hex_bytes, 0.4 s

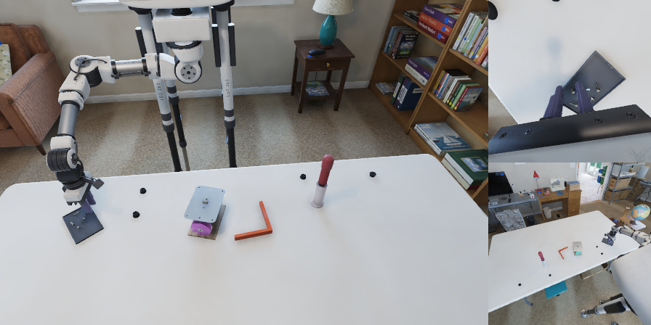R -557 798 626, -1 100 0, 6 0 -100, 24. Base. Camera 851, -1 69 73, 100 1 0

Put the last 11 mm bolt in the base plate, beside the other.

6927FE8D98128238FAC77800800800
